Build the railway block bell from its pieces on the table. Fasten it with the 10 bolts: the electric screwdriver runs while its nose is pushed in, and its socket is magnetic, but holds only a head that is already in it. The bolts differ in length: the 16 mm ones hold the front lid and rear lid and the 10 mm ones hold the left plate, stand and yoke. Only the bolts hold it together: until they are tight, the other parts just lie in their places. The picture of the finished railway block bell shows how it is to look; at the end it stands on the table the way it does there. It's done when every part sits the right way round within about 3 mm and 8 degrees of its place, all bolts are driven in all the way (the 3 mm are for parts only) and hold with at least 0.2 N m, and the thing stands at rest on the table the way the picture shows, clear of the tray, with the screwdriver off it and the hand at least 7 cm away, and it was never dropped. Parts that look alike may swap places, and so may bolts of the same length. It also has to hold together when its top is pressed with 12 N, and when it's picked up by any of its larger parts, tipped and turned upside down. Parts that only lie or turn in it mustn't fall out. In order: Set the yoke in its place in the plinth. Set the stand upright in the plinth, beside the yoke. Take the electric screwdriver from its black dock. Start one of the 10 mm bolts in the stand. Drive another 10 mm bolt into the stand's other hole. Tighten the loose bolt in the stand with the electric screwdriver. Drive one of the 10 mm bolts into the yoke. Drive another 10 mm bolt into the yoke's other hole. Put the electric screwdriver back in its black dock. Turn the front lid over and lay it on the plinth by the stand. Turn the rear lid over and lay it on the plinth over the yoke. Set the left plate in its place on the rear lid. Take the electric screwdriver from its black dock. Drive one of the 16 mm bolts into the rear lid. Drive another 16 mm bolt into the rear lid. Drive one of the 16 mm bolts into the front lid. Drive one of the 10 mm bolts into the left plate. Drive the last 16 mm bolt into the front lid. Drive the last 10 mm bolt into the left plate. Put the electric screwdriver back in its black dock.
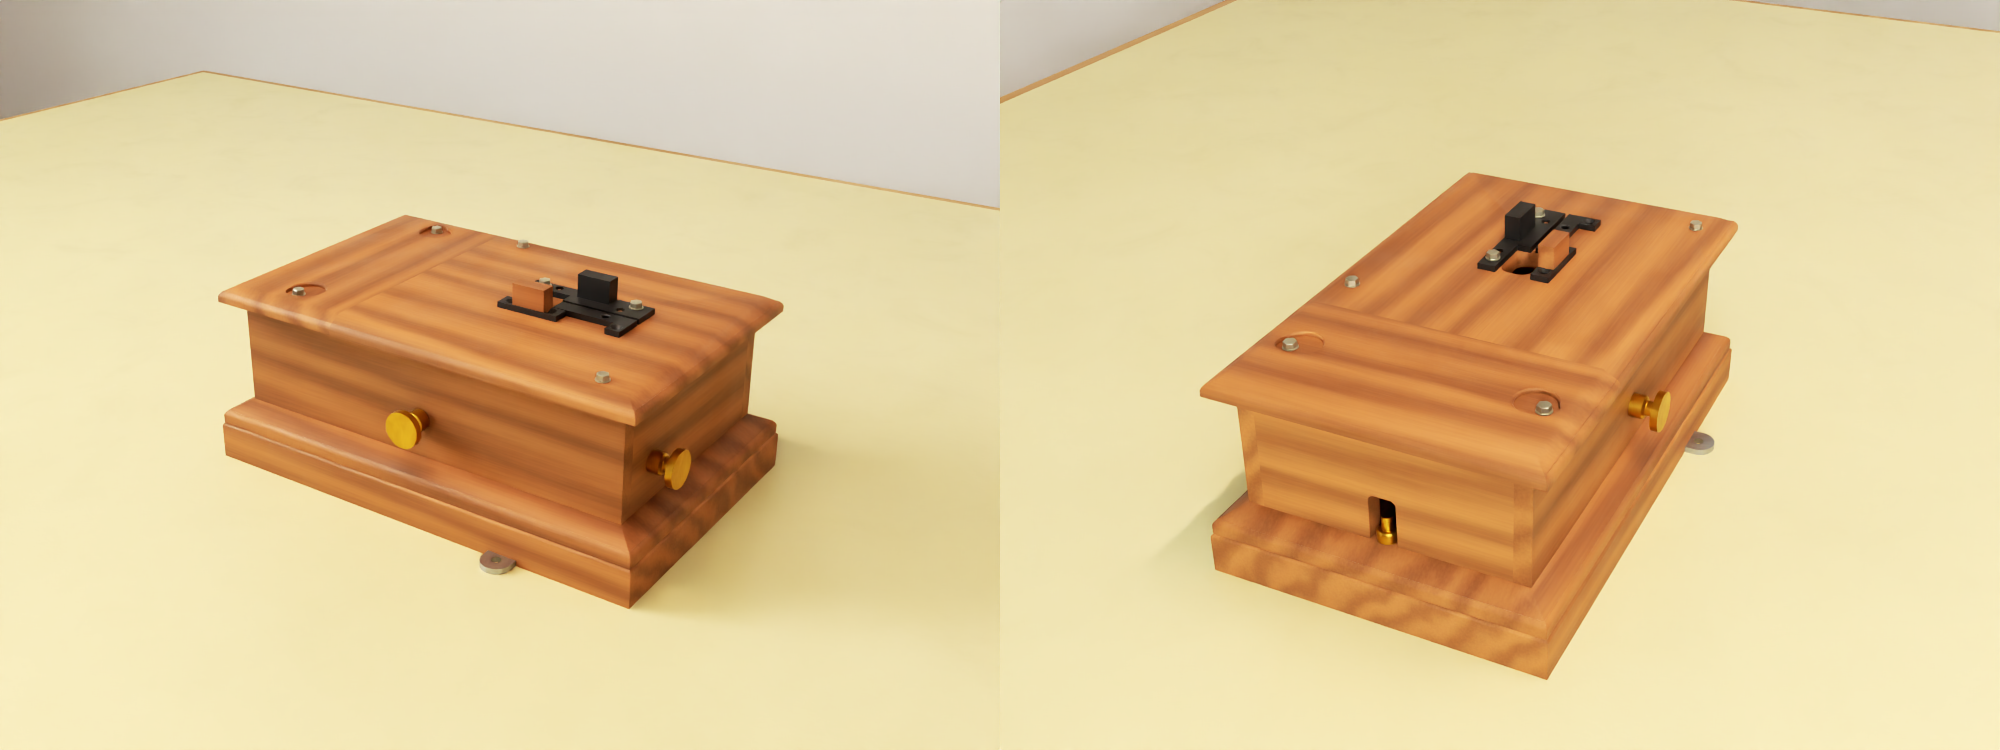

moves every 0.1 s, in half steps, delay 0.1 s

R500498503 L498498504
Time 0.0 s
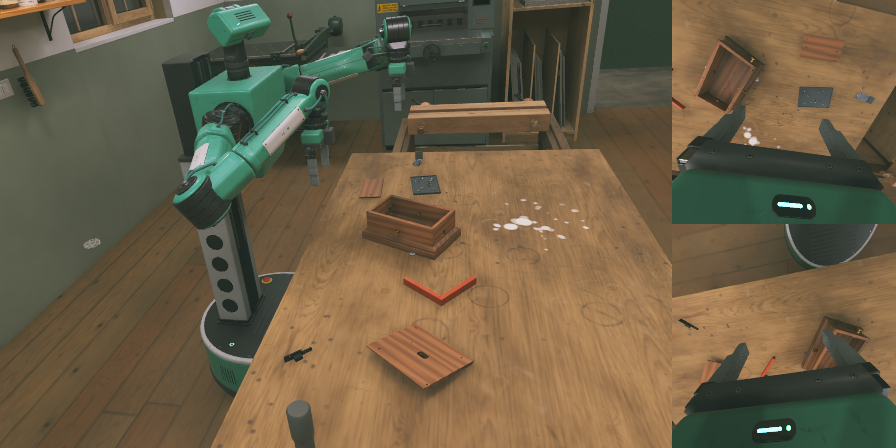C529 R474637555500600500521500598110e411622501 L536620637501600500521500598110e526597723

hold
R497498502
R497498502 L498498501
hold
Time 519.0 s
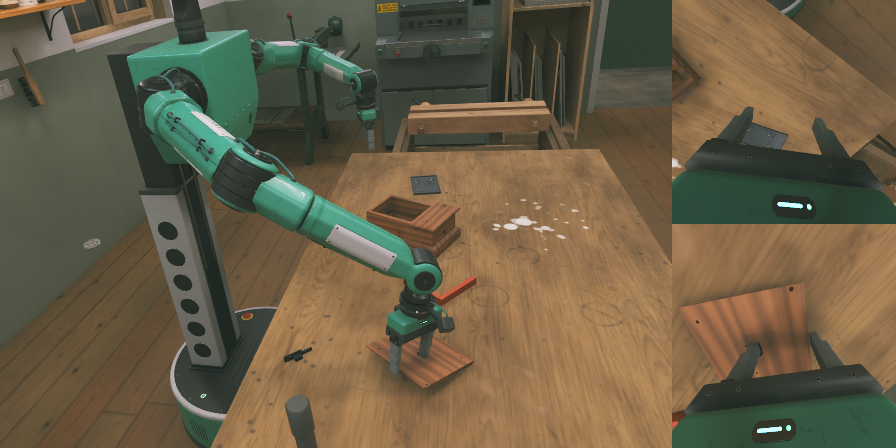C529 R516701445486598490422482440071e446594458 L510663673500600500484500599088e458595750

R497498500500500500490
R497498500500500500490
R497498500500500500490
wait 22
R498496501 L498498494498498501500
R498490501 L499496484495492503500
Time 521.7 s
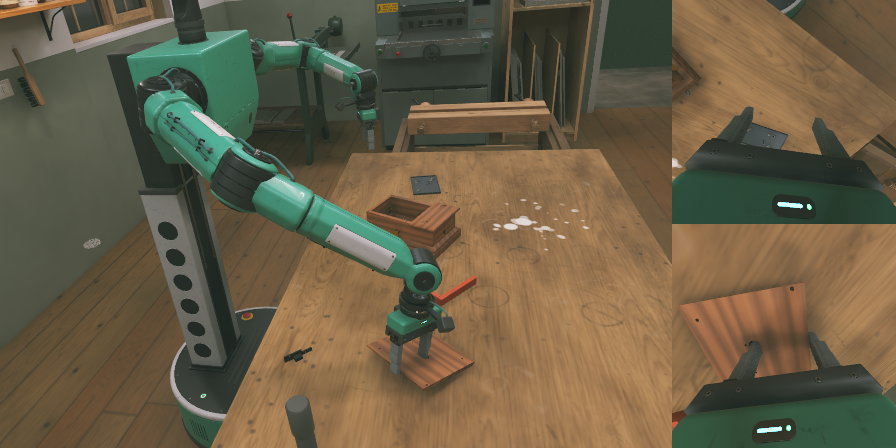C529 R516701445486598490422482440070e446594458 L510663673500600500484500599088e458595750

R500482503502498499500 L503494466490484507494
R500474507504498499500 L506490442482474510500
R501466519509494496500 L510486420476462514486
R504458537519490492500 L513482403472452519500
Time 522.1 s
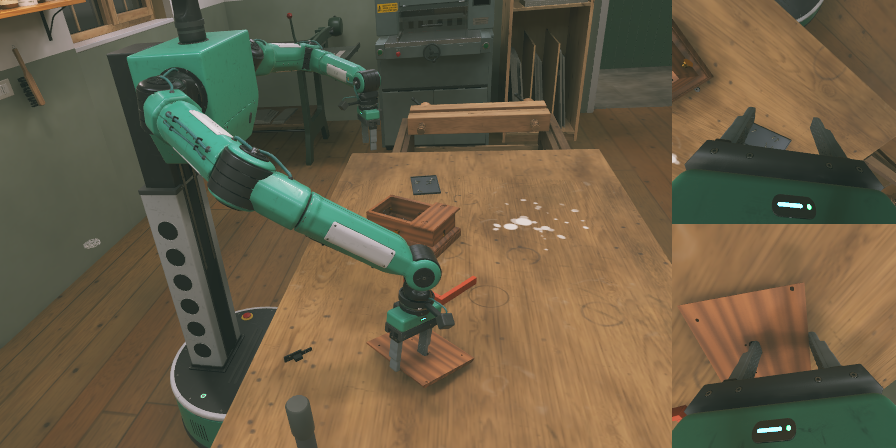C529 R516698445486599491422483439070e445593457 L511662666496600492473506596082e461598747

R504454558531484488500 L514480390469448526493
R508454582542476483500 L511478383470446531500
R510454595547470477500 L512478384470448533493
R509454604551468472500 L515474385470448538500
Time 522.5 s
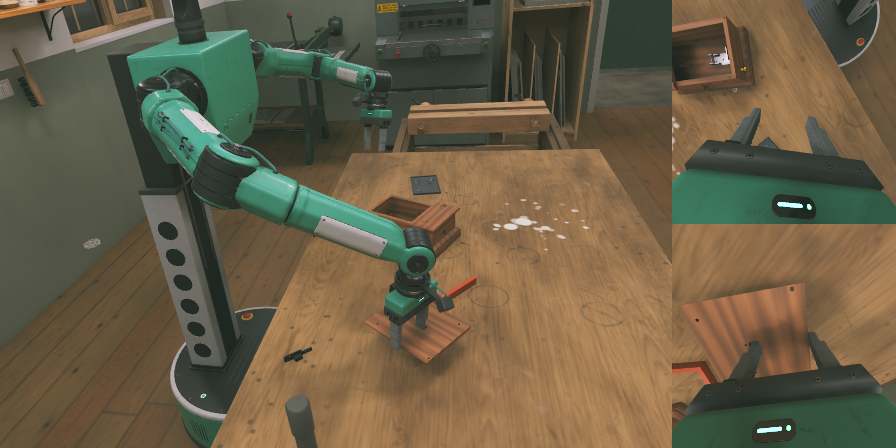C529 R517689456494599509430502429070e439589452 L514658645486594469439516578067e471606739

R507456605553470468500 L518472390473450541493
R508456606554470465500 L519472391474452543500e543538443
R509454604550470463500e473526492 L520476393476456546493
R509452604549472458500 L519478394477458548500
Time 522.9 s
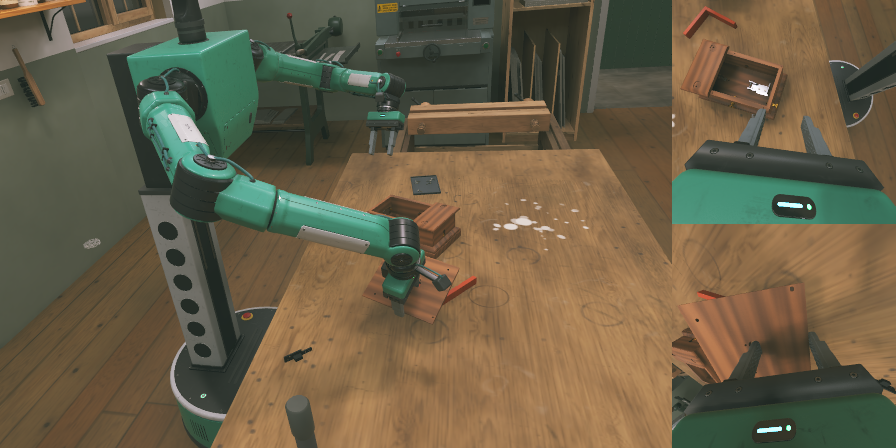C529 R520681478509589544452543424069e429593448 L518653621476580445412506548053e479615728

R509452604547476455500 L518478393478462552492
R509452604547478452500 L519472391477464555500
R509450604546482451500 L519464391481466557493
R508448602545484449500 L520464393482470559500
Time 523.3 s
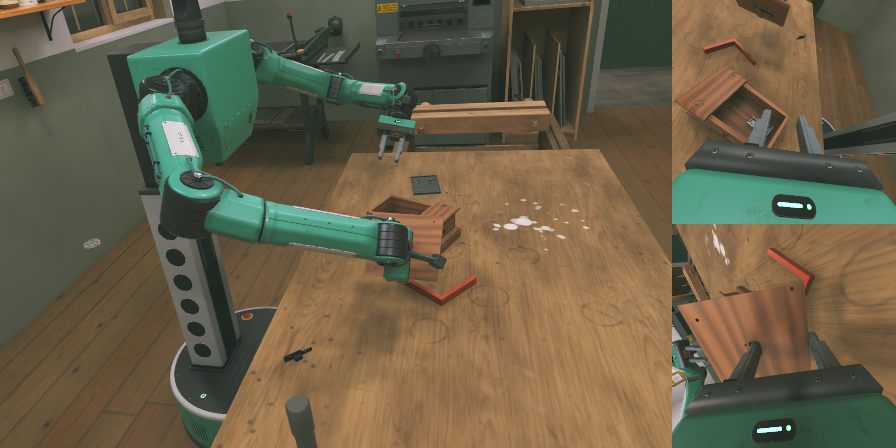C529 R522671499523565573484576437069e424600447 L522648598467559426406476523038e486624715

R504446604543488446500 L518466393482474559493
R503446605542492444500 L516472396481478557500
R503446605542496444500 L511476404485484552500
R505446599540498445500e501586540 L504484414489488540500
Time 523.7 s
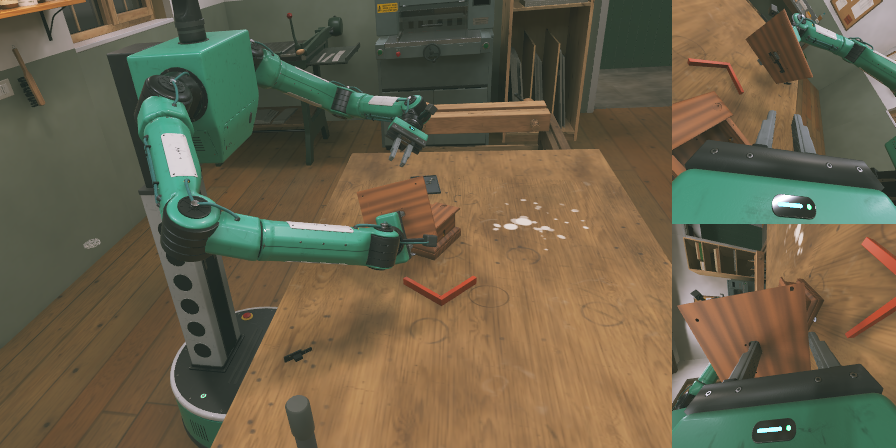C529 R524660520533530590521590462069e420613450 L527641575463534414421440511024e491632697

R509450589537502448500 L496492427493492525500
R506456579531504454500 L486502441495496513500
R502466562524504464500 L484506460499498506503
R500474542517504476500 L486508476
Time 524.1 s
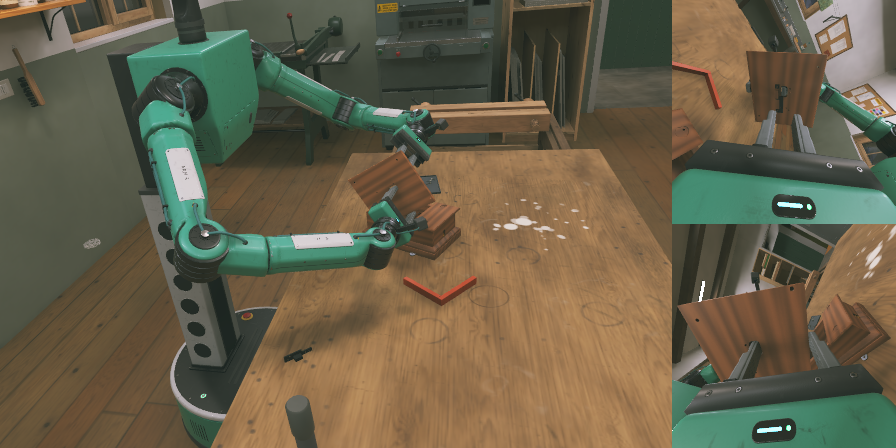C529 R525651536537496593551584483069e419630459 L527640560462521410435425510024e493637684

R498482526510502486500 L491502487
R499492513505502494500 L495500496499500498495
hold
R498498501
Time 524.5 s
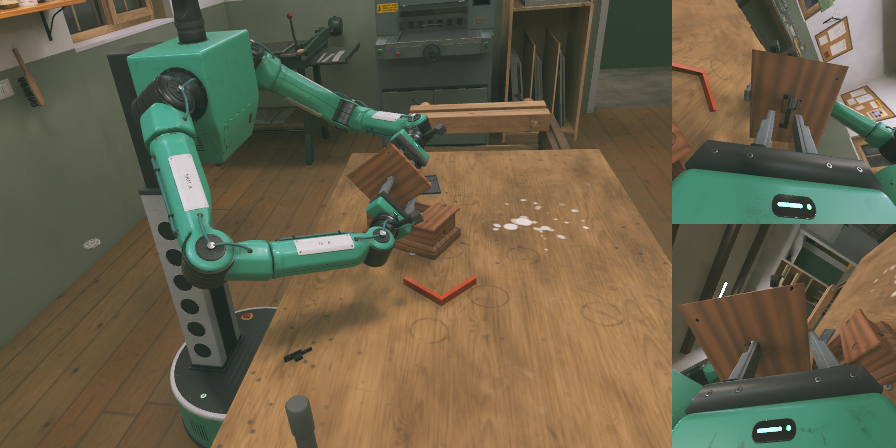C529 R526647544538480590564576490070e419637464 L524641555462520410436424510026e493638682

hold
hold
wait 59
L497498500
L497498495501500502500
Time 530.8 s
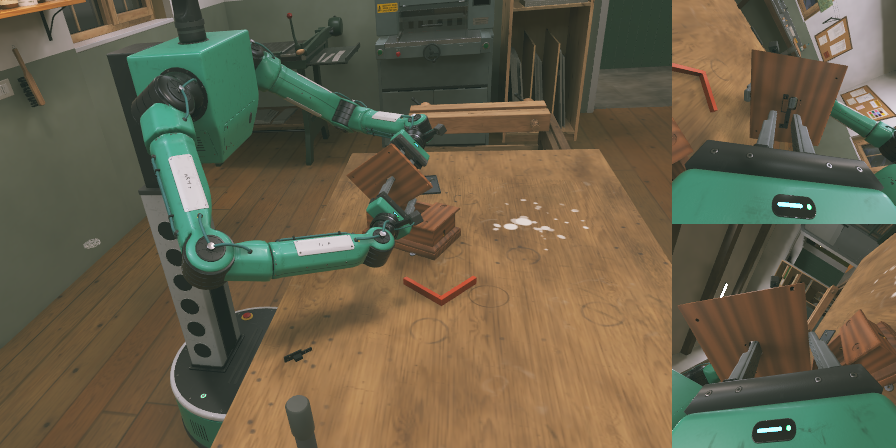C529 R526647544538480590564576490070e419637464 L525641555462520410435424510022e493638682

L495498489501498504500
L495500482
L492502479501500502500
L492500479501500502500
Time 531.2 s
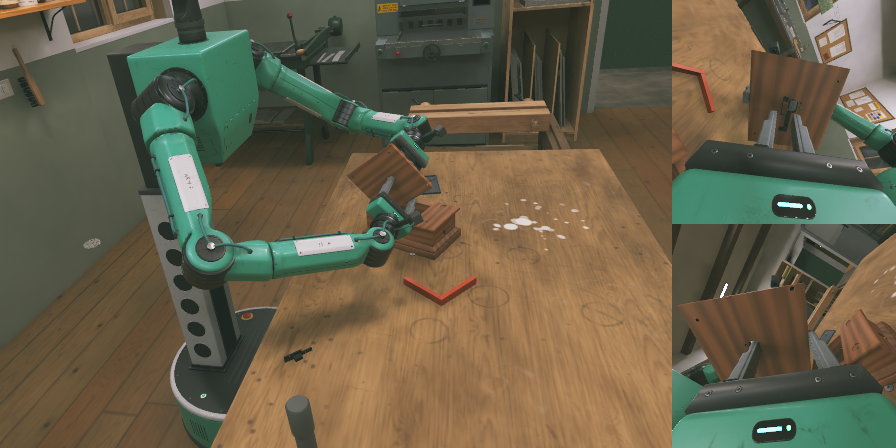C529 R526647544538480590564576490070e419637464 L524641553462520410437423510022e493638680

L491502480
L490504482
L490504485
L490500490
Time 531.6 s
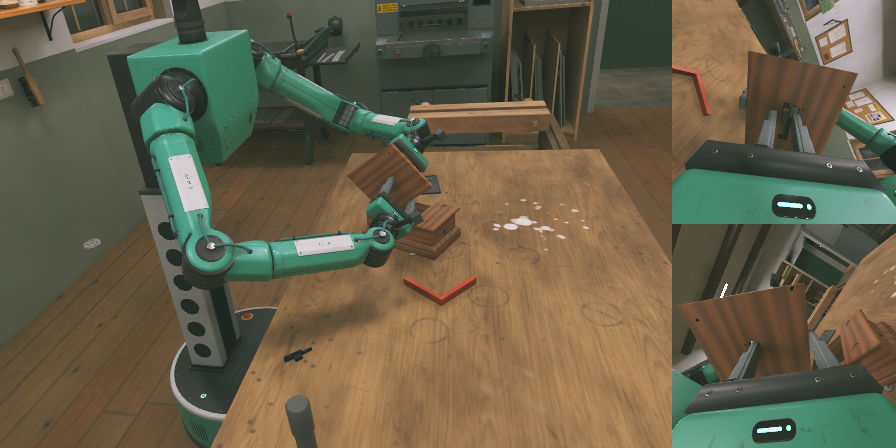C529 R526647544538480590564576490070e419637464 L523642548462520410438422509022e494638677

L494498495
L497498500
hold
L498498501500500500478
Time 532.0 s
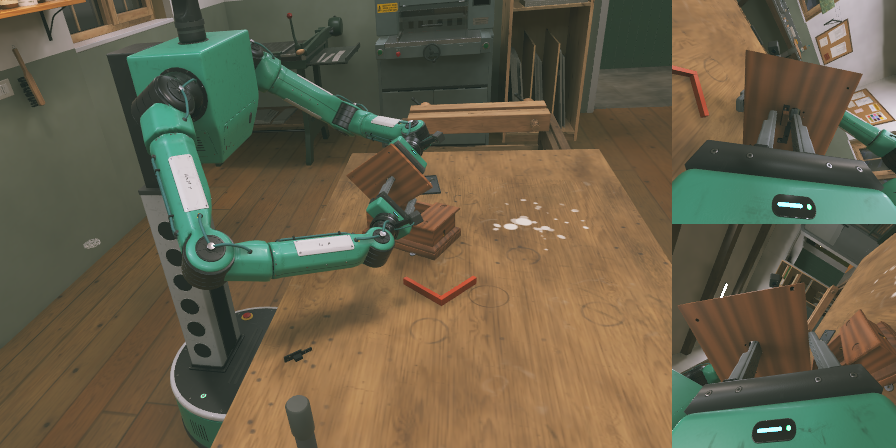C529 R526647544538480590564576490070e419637464 L522642546462520410438422509022e494639675

hold
hold
hold
hold
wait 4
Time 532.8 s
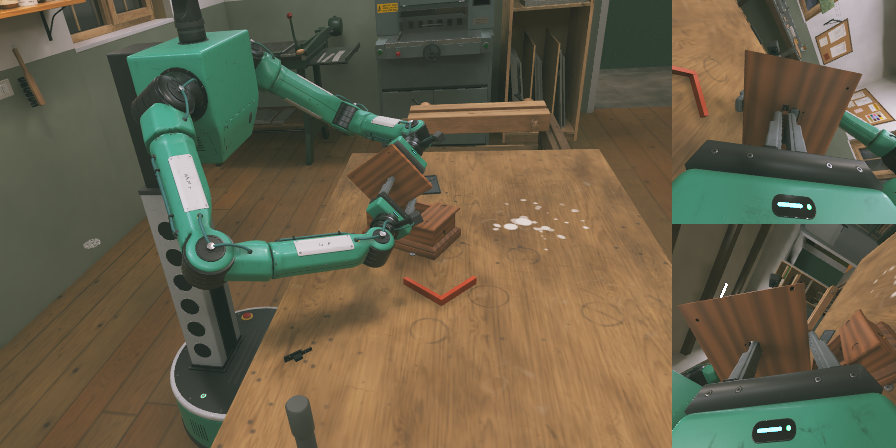C529 R526647544538480590564576490070e419637464 L522642546462520410438422509007e494639675

hold
R497498502500498500514
R497498502500498500504
hold
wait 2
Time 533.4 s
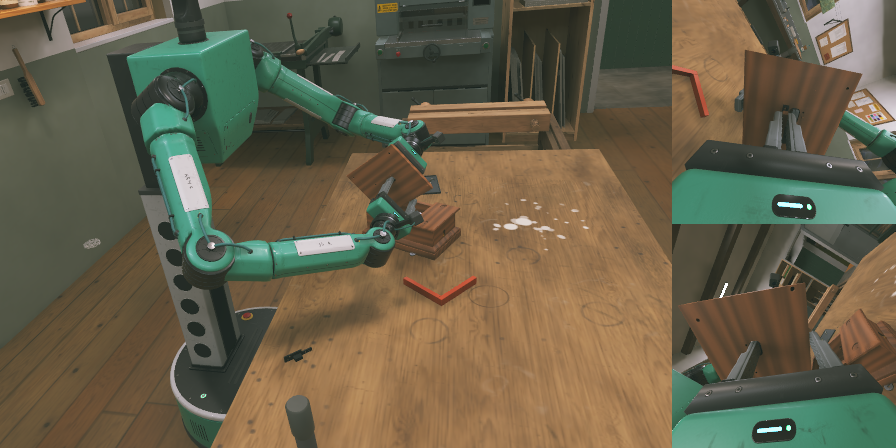C529 R526647544538480590564577490073e419637464 L522643546462520410438422509007e494639675

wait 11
R496498498
R494500492
R490500485
R487502478
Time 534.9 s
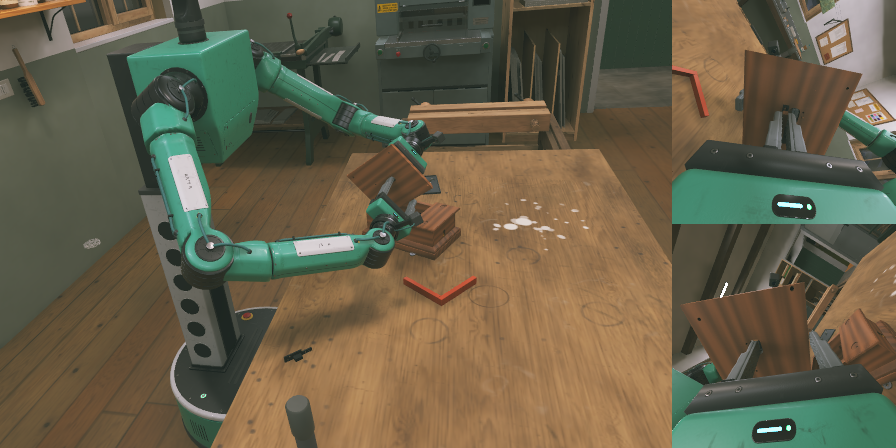C529 R525647543538480591564577490073e419637463 L522642546462520410438422509007e494638675

R483504473
R484508467
R484508463
R485506464e489488488
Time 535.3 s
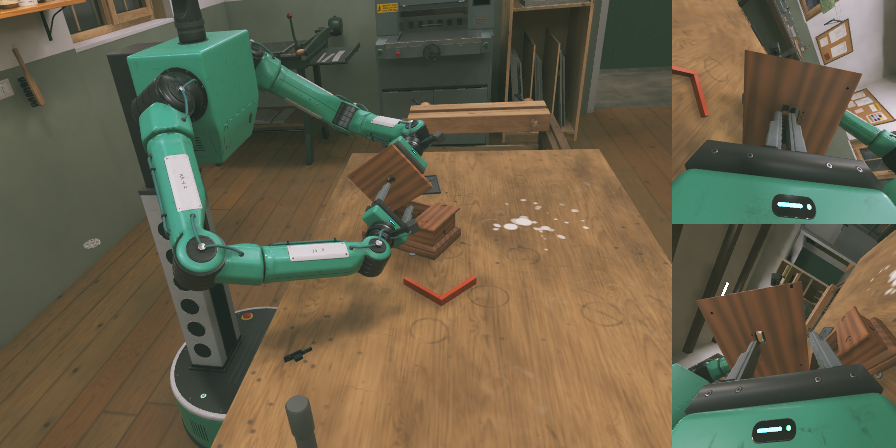C529 R522649536538480591564577491074e416636461 L522642546462520410438422509007e494638675

R488504472
R493502483
hold
hold
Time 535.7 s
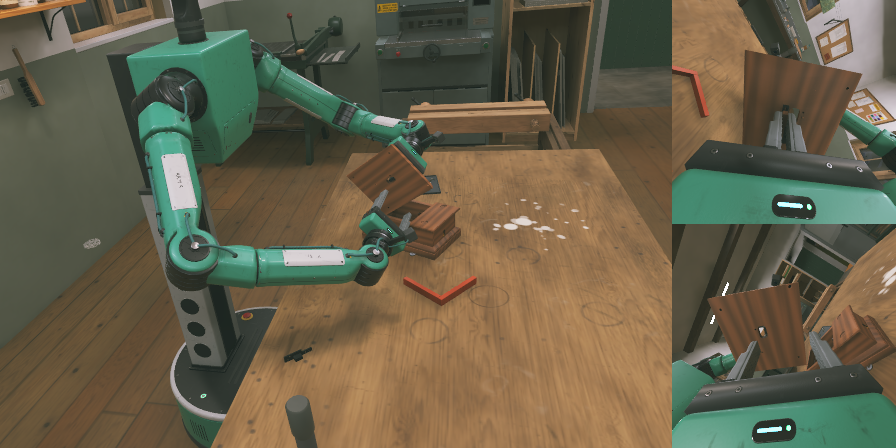C529 R521650530537480591564577491074e413634459 L522642546462520410438422509007e494638675

hold
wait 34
R494498502496500501500 L496500505502500499500
R489500498490500502500 L494504509507500500500
R481504494479500508500 L491510516518498497500
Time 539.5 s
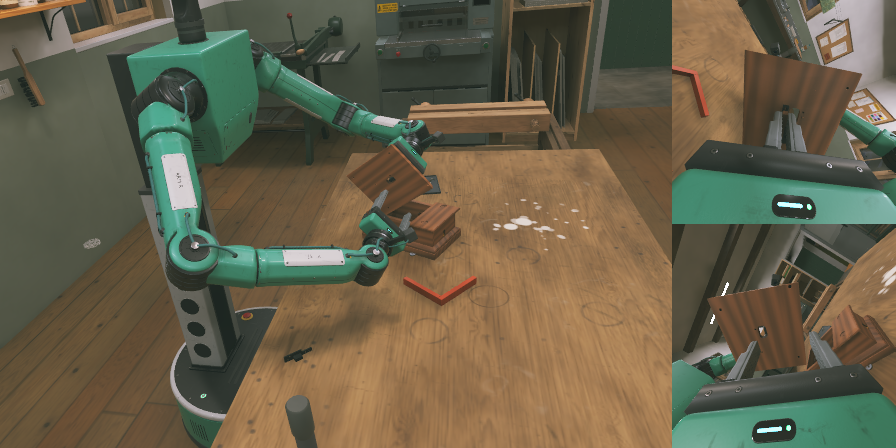C529 R520650531537481591564577490074e413634459 L522643546462521410437423509007e494638676

R469510490466500514500 L487518524531498495500
R455514485453500520500 L483526531541496493500
R445520480441500524500 L480534538552494491500
R438522475435500526500 L479540544559492490500
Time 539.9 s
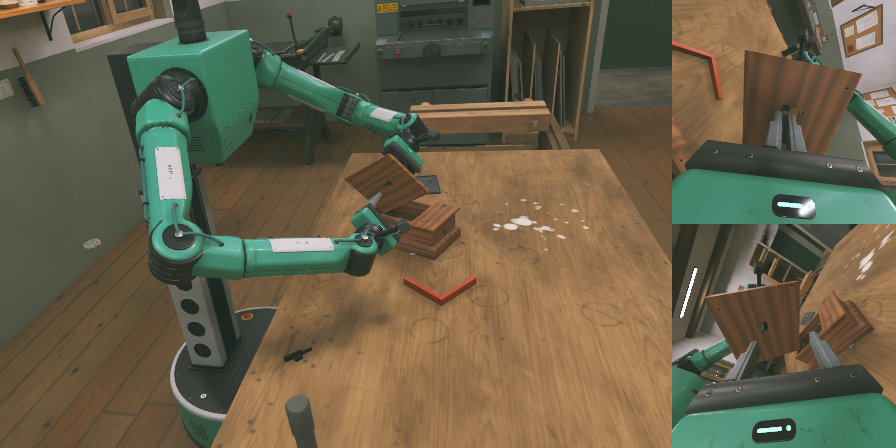C529 R515653528538505592556578472074e408622451 L519647550465540415435424492007e498630681

R437520473433500527500 L478540549561490489500
R436518471433498527500 L478540552562488488500
R435516470433498527500 L478538552561488486500
R434518465433500527500 L481538553561486486500
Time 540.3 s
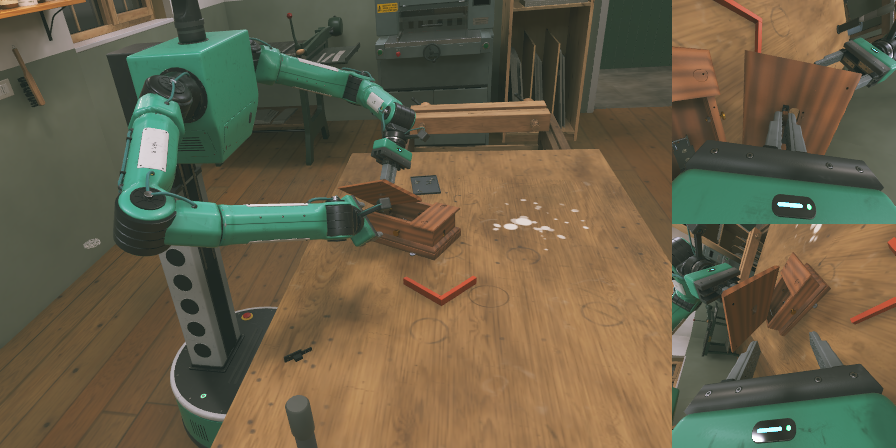C529 R502657523532553579542566438074e404600442 L515656560475574438431441457007e506614684

R436518461433500527500 L481536553560486485500
R435516460432500528500 L479534551559486483500
R434512461432500528500 L480534545553486482500
R436510464436500527500 L483534539546488485500
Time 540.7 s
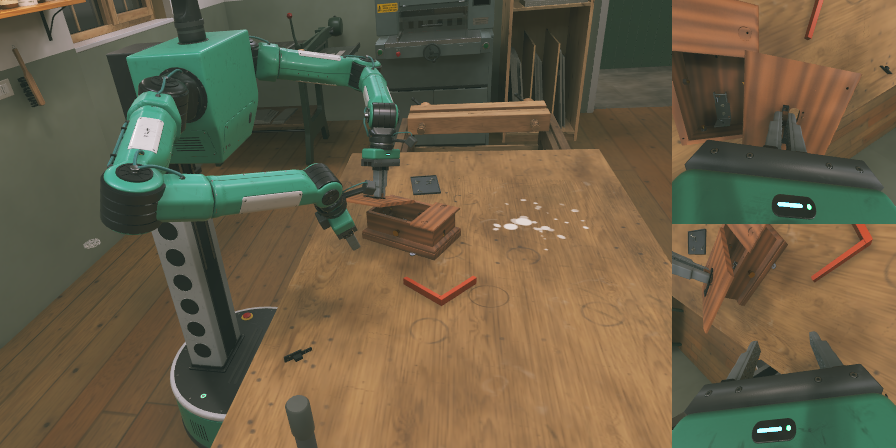C529 R488661515519587545532538413074e403590440 L512664570490596473432473431007e511602678

R444508468444500525500e546492507 L487528531534490489500
R458504478457500518500 L493520522521494492500e505494472
R472500485470498513500 L495514513
R483500493484498509500 L496506505504500499500
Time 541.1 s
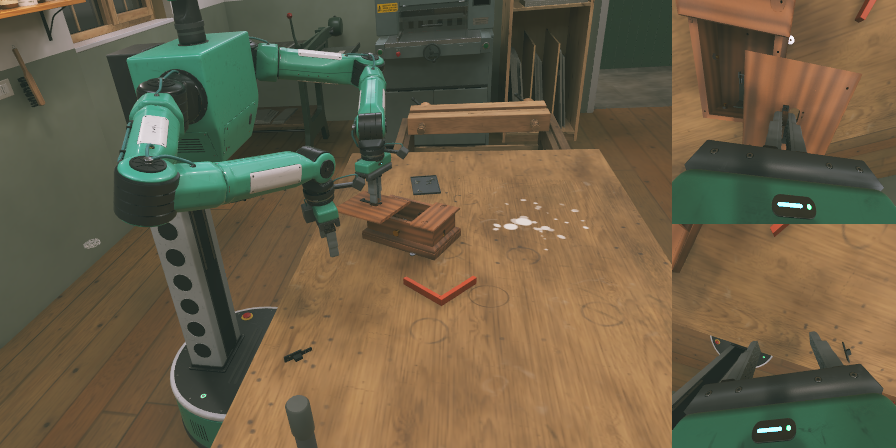C529 R477663508504600508528506404074e410587441 L510671577500600498437499423007e513599670

R491500497492500506500
L498498501500500500500
R498498504
hold
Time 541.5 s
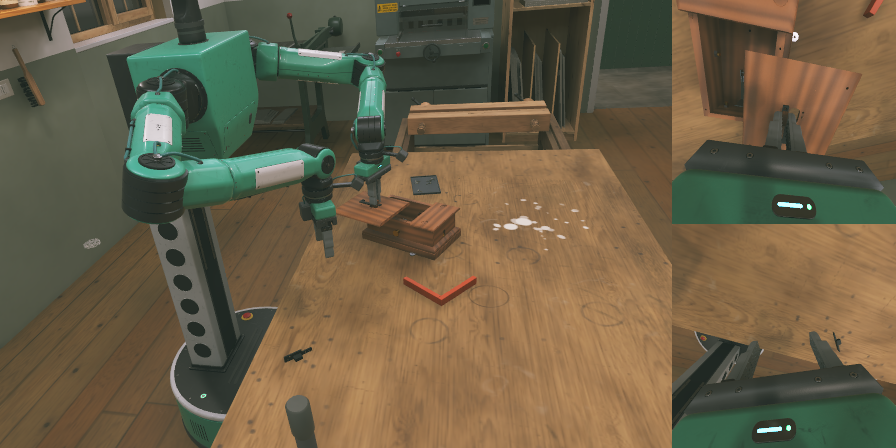C529 R475663507500600500528500404074e412587442 L509672577501600500437500423007e513599668

hold
hold
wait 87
L506498508
L516500516
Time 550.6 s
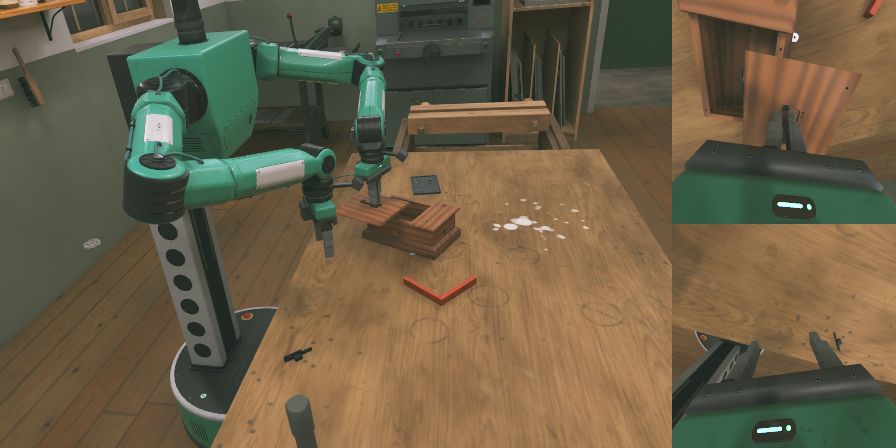C529 R475663507499600500528500404074e413587442 L510672577500600500437500423007e513599669

R500498503 L530502525
L542506532
L550506536
L550504536
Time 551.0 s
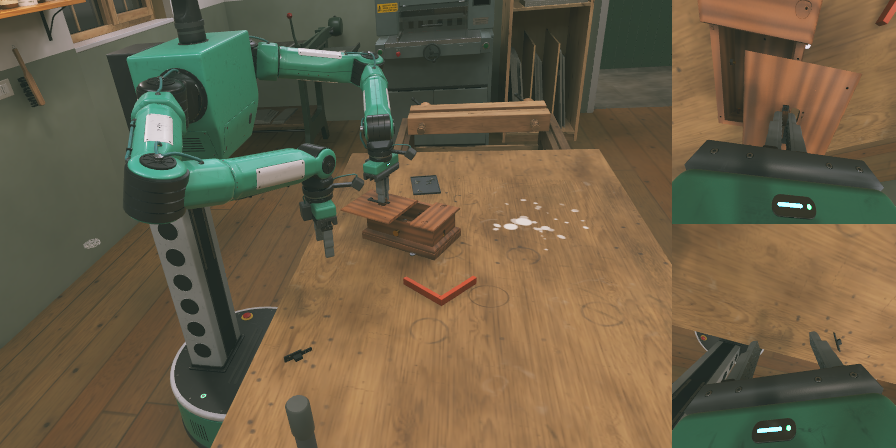C529 R475663507499600500528500404074e413587442 L517673582500600500437500423007e513598673

L548502537499498498500
L545506540
L538512534
L529516524
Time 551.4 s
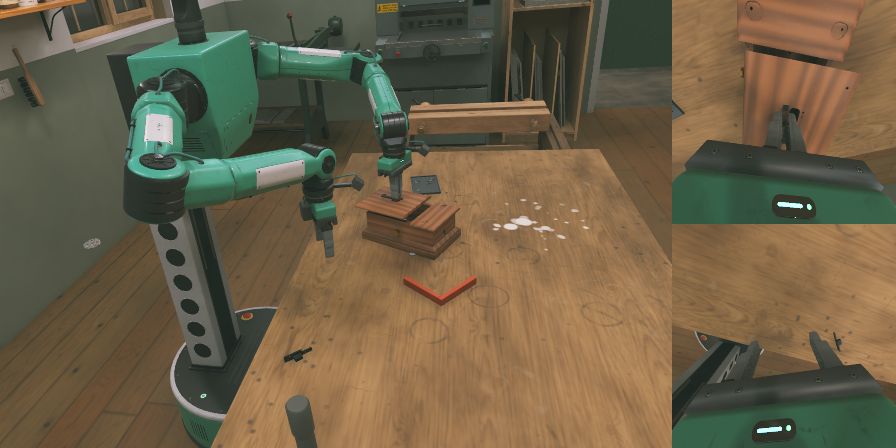C529 R475663507500600500528500404074e413587442 L527675590501600500437500422007e512598679

L515516511
L503514505
L497512502
L498508501
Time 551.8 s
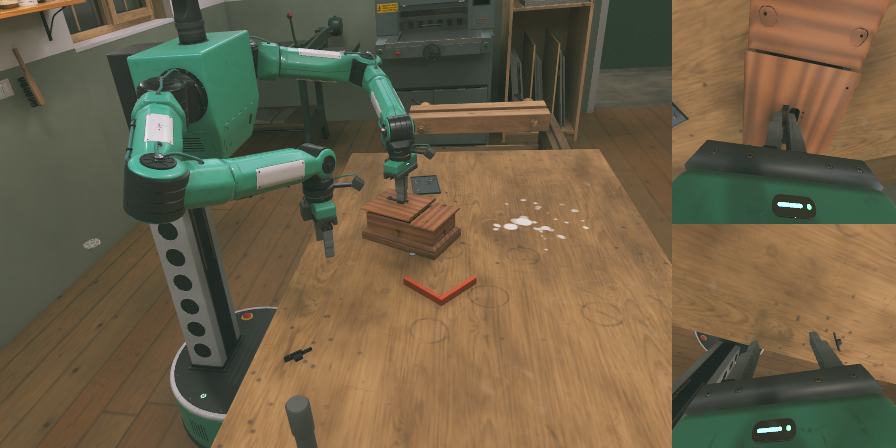C529 R475663507499600500528500404074e413587442 L530678591501600500437500422007e511600680

L498506501
L498504501
hold
hold
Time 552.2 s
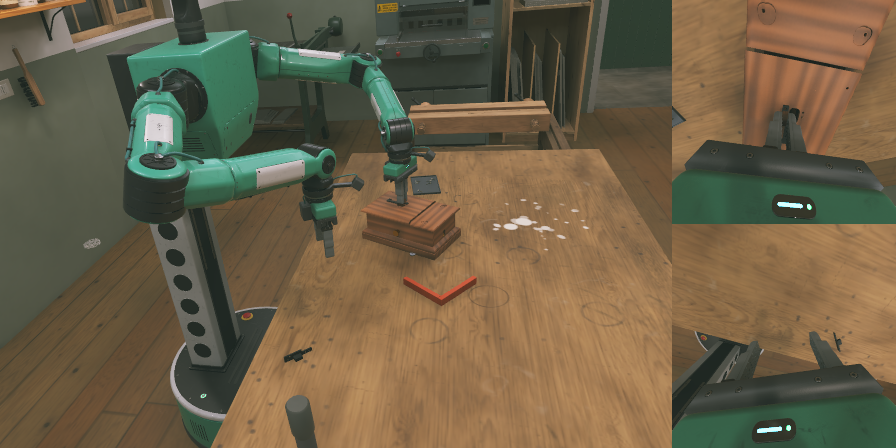C529 R475663507499600500528500404074e413587442 L530680591501600500437500422007e511601680

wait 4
L498500501
L498502501
L498504501
hold
hold
hold
L500504500
L499504498
L499504498
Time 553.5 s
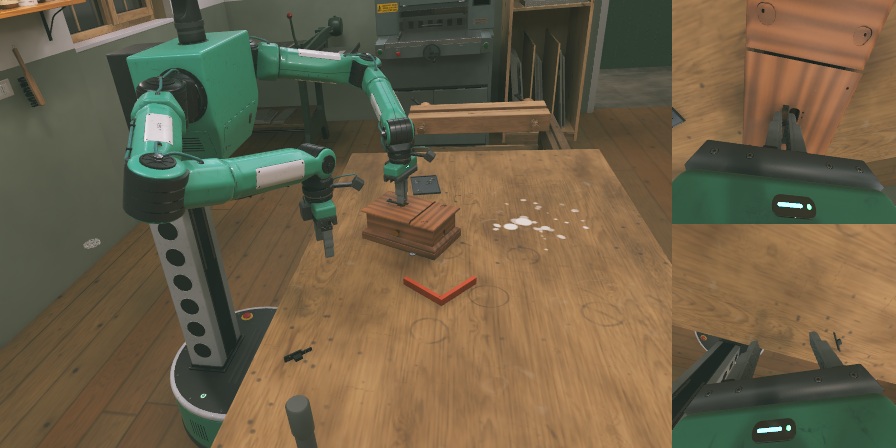C529 R475663507500600500528500404074e413587442 L530680591501600500437500422007e511601680

L500504497
L502504499
L501504502
L499504506
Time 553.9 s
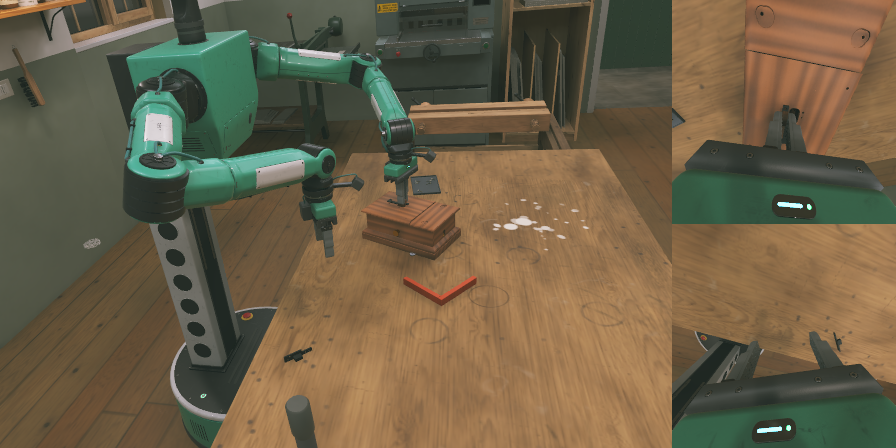C529 R475663507500600500528500404074e413587442 L530680591501600500437500422007e511601679

hold
L496502505
L493502505
L495504503
hold
L497504502
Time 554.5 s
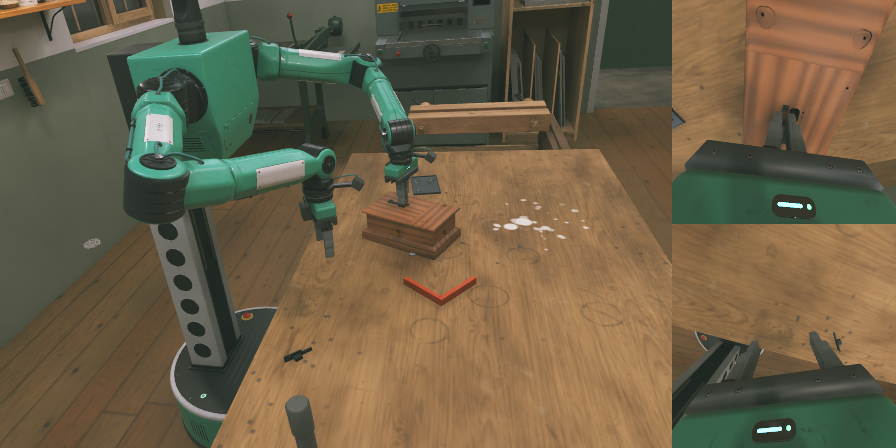C529 R475663507499600500528500404074e413587442 L531680591501600500437500422007e511601679

hold
hold
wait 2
Le486544505
hold
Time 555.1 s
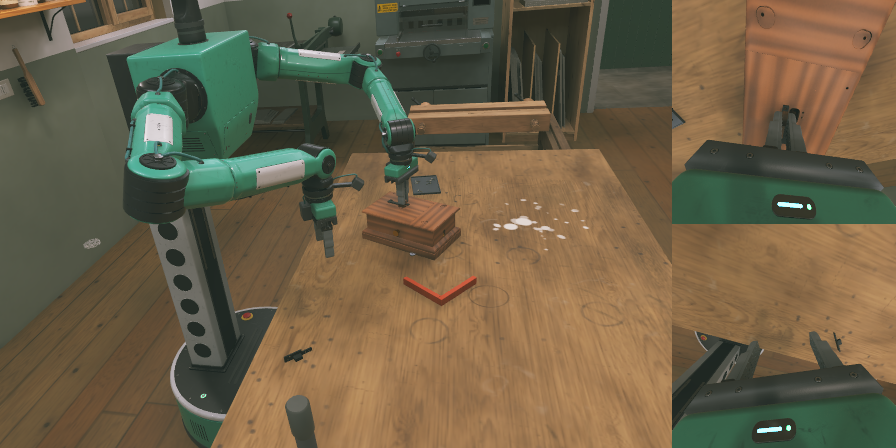C529 R475663507499600500528500404074e413587442 L531680591501600500437500422007e511601679

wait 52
L497502502
hold
hold
L498500504500500500515
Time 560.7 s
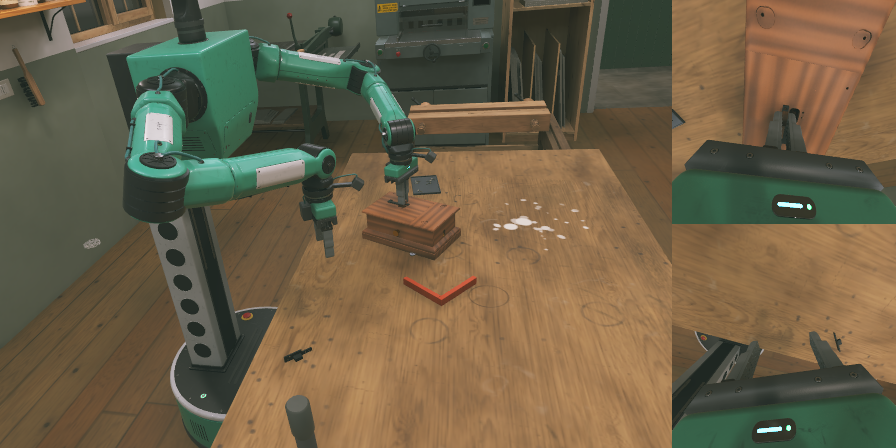C529 R475663507499600500528500404074e413587442 L531680591501600500437500422007e510606680

L498500504500500500509
L497500502
hold
hold
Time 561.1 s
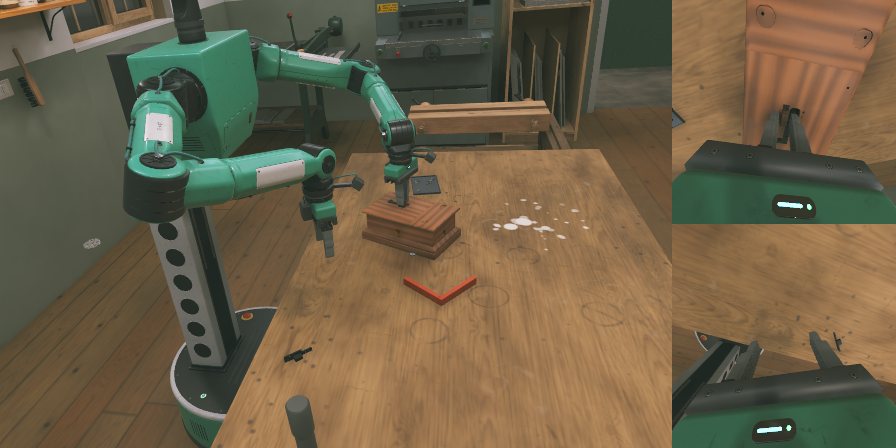C529 R475663507499600500528500404074e413587442 L531681591501600500437500422016e509606680

hold
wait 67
R498498501
R495504493500498500500 L500498503
R494510485500496503489 L500494503
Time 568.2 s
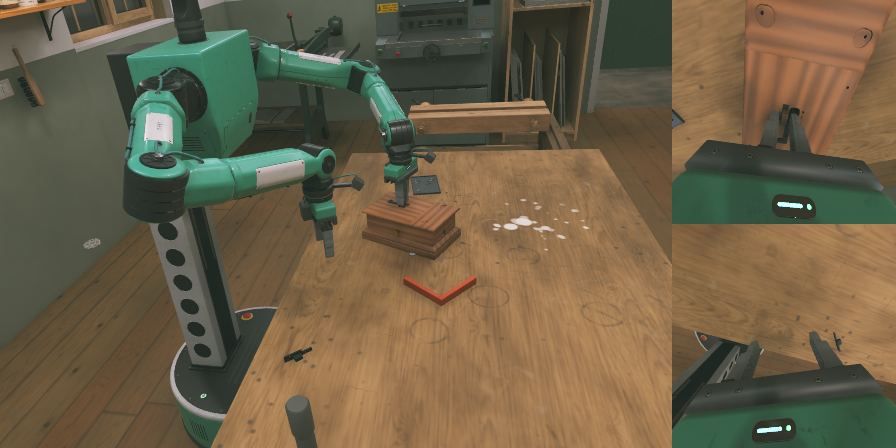C529 R475663507500600500528500404074e413587442 L530681591501600500437500422016e509606680

R488522469499494506500 L500484503
R482530454496492508486 L498476501
R477542436495490511500 L497466509
R476548424495488513487 L492460520
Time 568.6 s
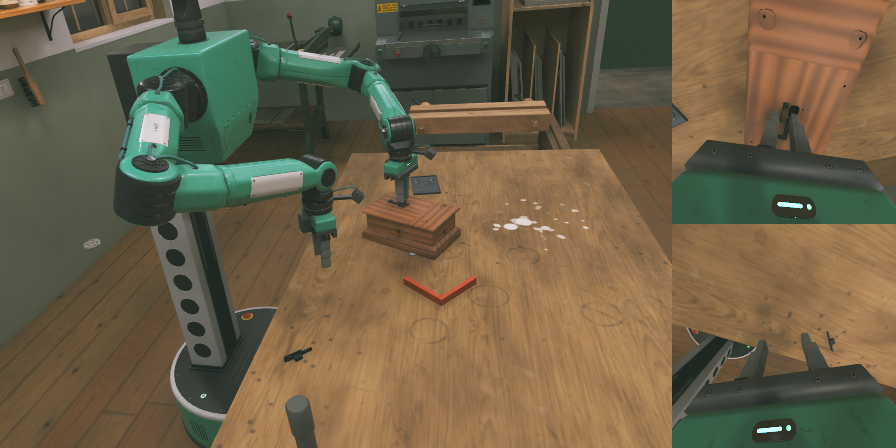C529 R473669499495600498533500406050e409587441 L530678591501600500437500422016e510605681

R478554416496488515500 L489460540
R480556416496486515488 L484468560
R479558422496486515500 L481478584
R478556427495486513493 L477484599
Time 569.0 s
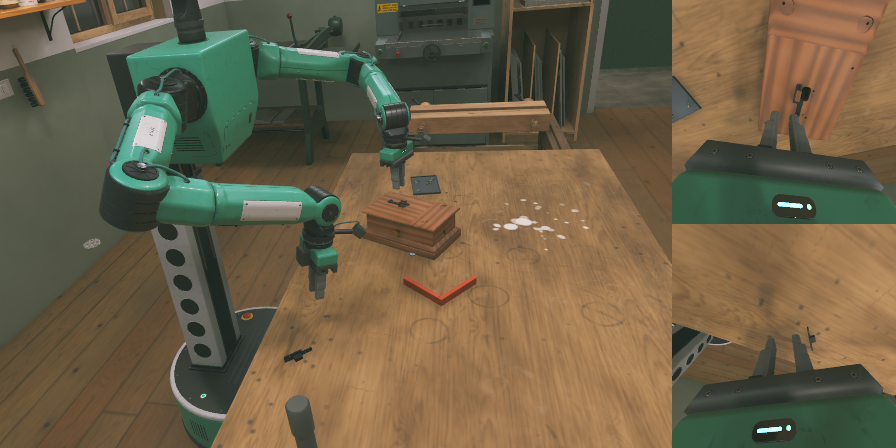C529 R469681481484599495542502409025e404589440 L528670600501600500437501422016e509601689

R477556436496488512500 L472490607
R478556444497492509500 L472492607501500502500
R481550459497494507500 L473492604
R488540476498496504500 L473488602
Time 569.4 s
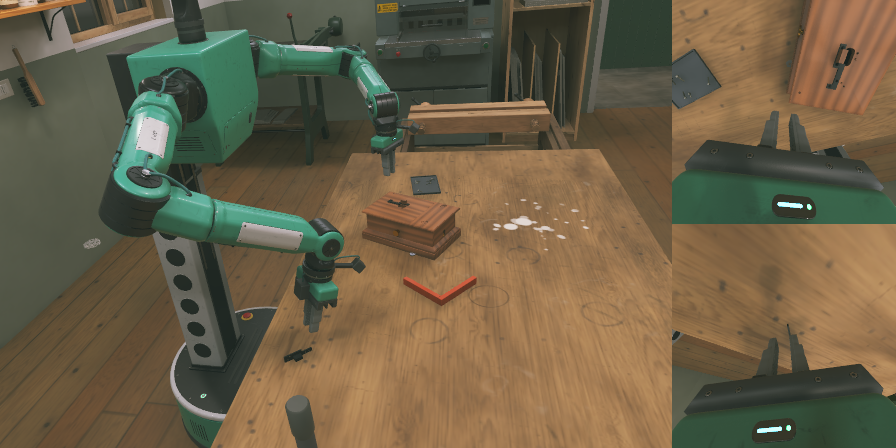C529 R464693468476597492548504412018e403592440 L523668622501600500437500422016e501598709

R493526490 L476488602e445474582
R496516498 L478488605
R497506502 L477488604
L474490603
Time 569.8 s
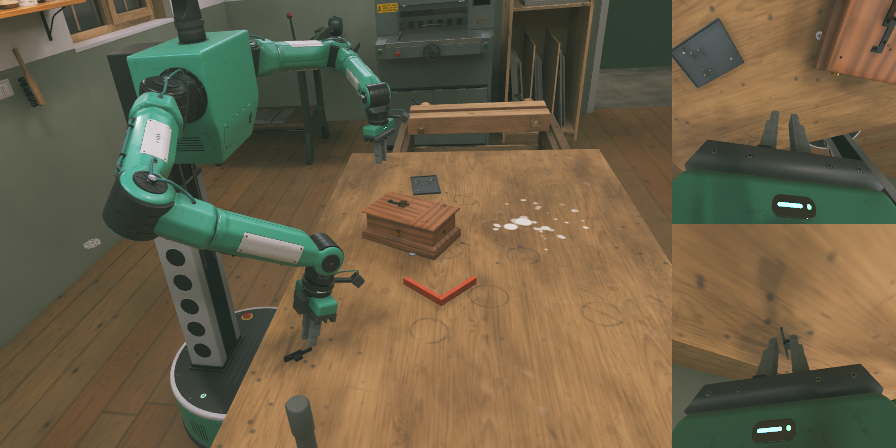C529 R463698466475596491549504413018e404594441 L518666643501600500437500422016e489593727

L473490602
L474490599
L476490585
R500498500 L480492573
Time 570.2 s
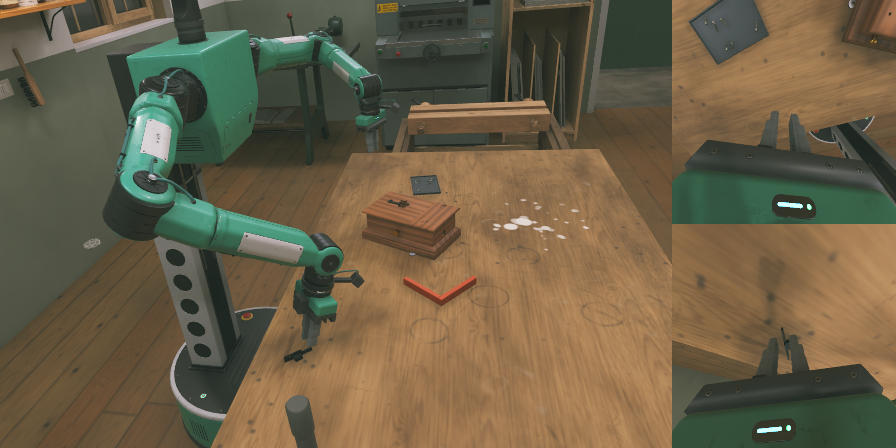C529 R463698466476597491549504413018e404594441 L513664664501600500437500422016e472589743

L485496552
L491498533
L496498515
hold
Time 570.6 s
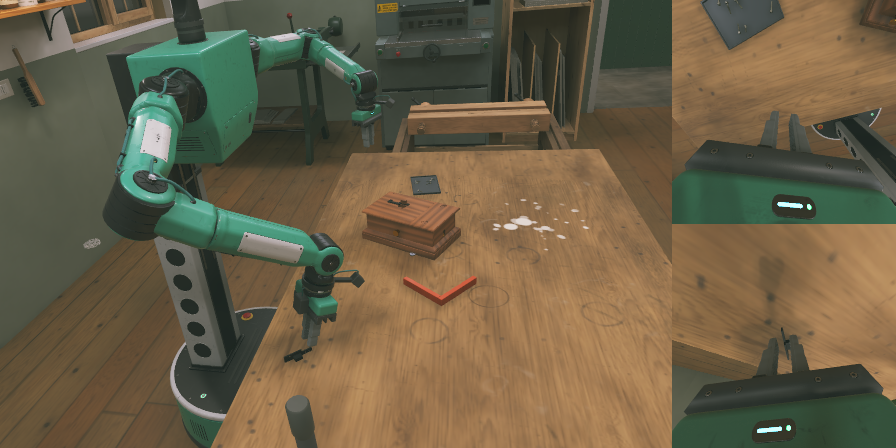C529 R463698466476597491549504413018e405594441 L511663673501600500437500422016e462586749

hold
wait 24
R498500501
R497506502
R494514502e511500502
